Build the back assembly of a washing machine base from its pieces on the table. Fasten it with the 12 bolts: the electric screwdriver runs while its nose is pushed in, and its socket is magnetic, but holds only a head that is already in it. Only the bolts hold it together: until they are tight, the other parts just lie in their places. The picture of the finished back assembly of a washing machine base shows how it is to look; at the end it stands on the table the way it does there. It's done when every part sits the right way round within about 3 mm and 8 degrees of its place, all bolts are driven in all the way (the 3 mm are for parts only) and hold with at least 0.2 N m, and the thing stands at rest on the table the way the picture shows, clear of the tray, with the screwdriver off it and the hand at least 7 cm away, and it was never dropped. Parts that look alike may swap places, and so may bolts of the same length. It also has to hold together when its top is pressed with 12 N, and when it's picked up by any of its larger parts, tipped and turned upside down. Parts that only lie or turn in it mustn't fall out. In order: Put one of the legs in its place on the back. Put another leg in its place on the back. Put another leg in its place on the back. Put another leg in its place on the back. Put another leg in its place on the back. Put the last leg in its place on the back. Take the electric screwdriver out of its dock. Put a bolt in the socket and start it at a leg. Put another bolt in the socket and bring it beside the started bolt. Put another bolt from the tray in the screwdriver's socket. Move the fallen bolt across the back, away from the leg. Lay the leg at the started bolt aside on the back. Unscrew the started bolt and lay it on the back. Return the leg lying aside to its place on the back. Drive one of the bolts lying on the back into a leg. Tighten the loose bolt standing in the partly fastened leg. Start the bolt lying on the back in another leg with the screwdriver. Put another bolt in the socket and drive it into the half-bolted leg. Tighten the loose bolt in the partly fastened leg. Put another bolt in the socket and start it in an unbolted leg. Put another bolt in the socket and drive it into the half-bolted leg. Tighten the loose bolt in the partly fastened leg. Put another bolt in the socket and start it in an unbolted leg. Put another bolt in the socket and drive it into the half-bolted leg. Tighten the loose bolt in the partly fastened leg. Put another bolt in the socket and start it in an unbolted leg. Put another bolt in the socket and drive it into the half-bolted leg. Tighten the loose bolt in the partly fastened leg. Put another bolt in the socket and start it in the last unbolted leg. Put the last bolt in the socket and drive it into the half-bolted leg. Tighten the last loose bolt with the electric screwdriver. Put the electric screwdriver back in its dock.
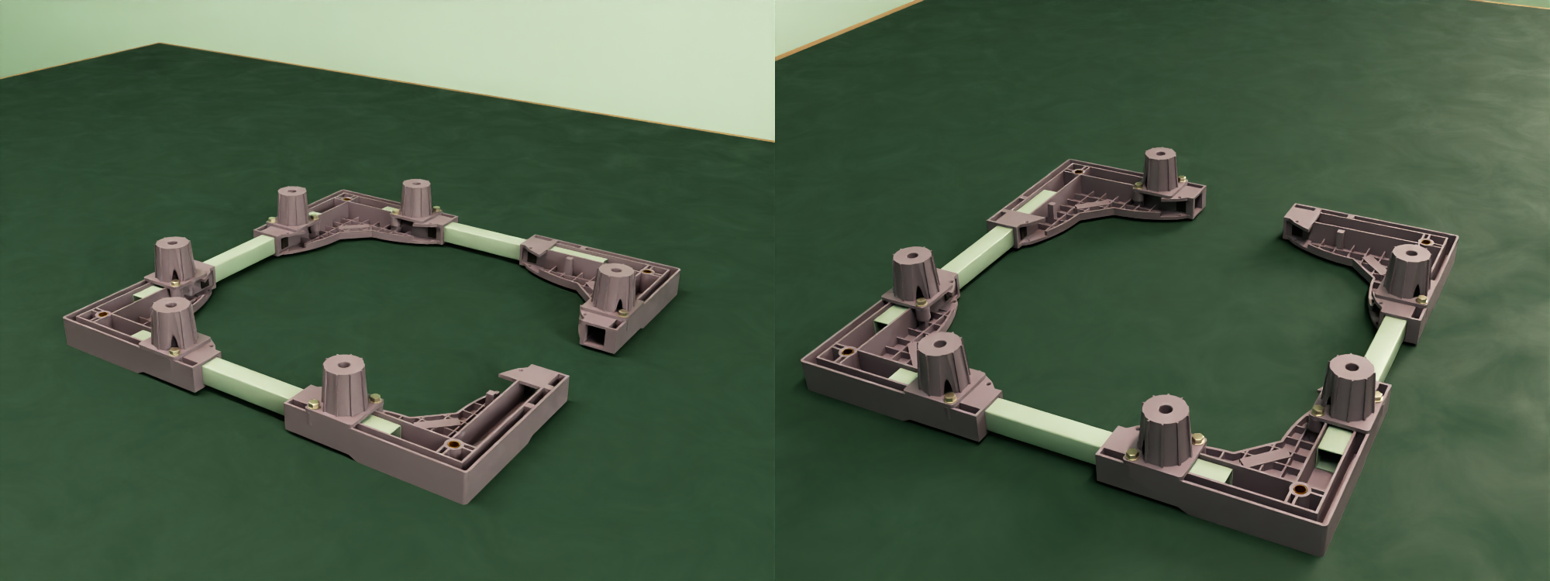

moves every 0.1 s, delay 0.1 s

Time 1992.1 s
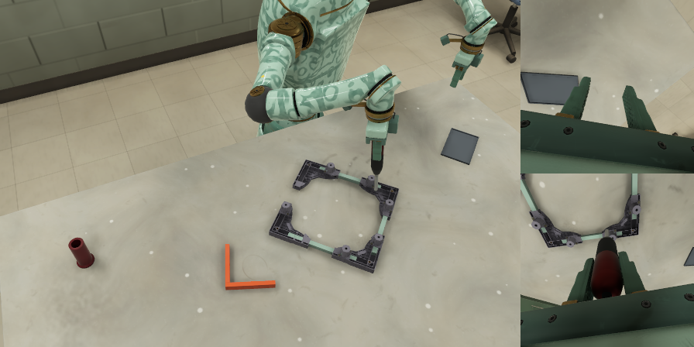C548 R576707459515599496528499596031e498678472 L668734568499600499563501578046e669681641

R532492536498479505500
R532492535499479505500
R531491535500478505500
R530491535500479505500
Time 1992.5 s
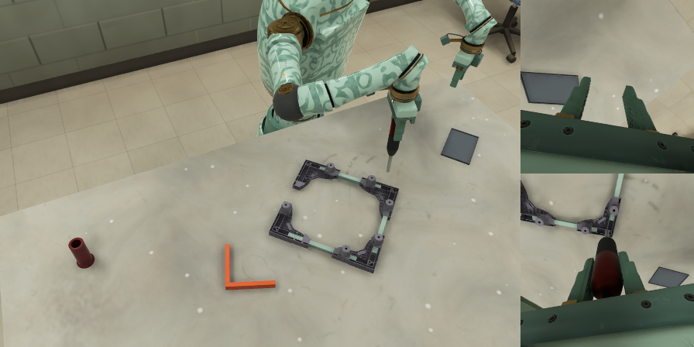C548 R590704475507600498495503600031e516675470 L668734568499600499563501578046e669681641

R528492533500481504500
R525493528500484504500
R518495520500488503500
R511496513500492501500
